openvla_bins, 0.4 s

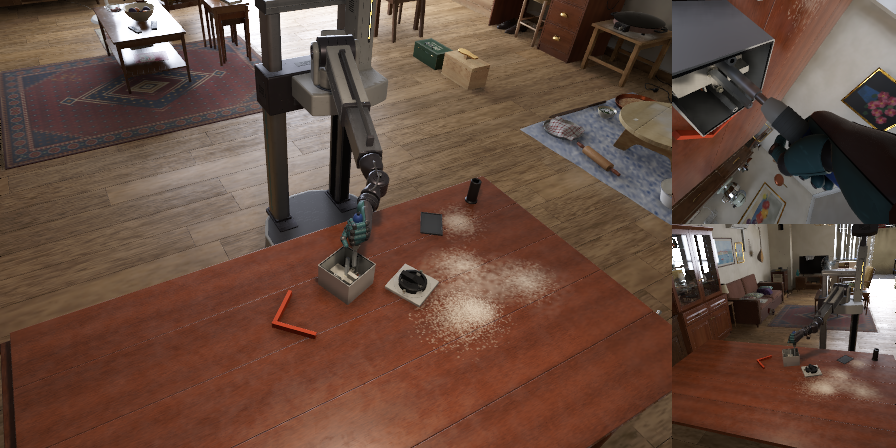R 9 43 1410, -87 39 -32, 50 72 -49, 0, tips 35 65 102, 19 35 78, 5 28 74, -8 26 69, -20 28 66. Base. Camera 1919, 3 -75 -66

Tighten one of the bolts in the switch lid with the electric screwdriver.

127 131 130 127 127 129 0 128 128 128 128 128 128 128 128 128 128 128 128 128 128 128 128 128 128
